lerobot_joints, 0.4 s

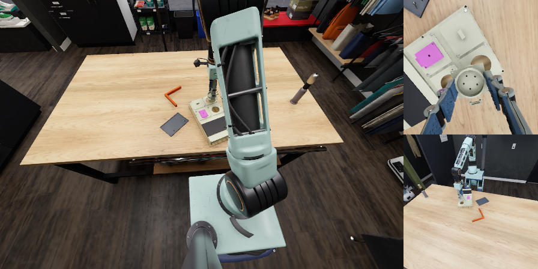R joints -18 37 -23 93 17 53 78, 563 17 890, 0 0 -100, 100 3 0, 50. Torso joints 307. Base. Camera -14 129 1427, 50 -5 -87, -9 -100 0
{"j1.pos": -18.3, "j2.pos": 37.0, "j3.pos": -23.0, "j4.pos": 92.7, "j5.pos": 16.9, "j6.pos": 53.5, "j7.pos": 77.6, "grip.pos": 36, "t1.pos": 307.4, "forward.pos": 0.0, "left.pos": 0.0, "turn_left.pos": 0.0}

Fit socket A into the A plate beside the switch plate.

{"j1.pos": -21.5, "j2.pos": 37.0, "j3.pos": -29.8, "j4.pos": 96.7, "j5.pos": 22.2, "j6.pos": 52.5, "j7.pos": 100.7, "grip.pos": 30, "t1.pos": 307.4, "forward.pos": 0.0, "left.pos": 0.0, "turn_left.pos": 0.0}
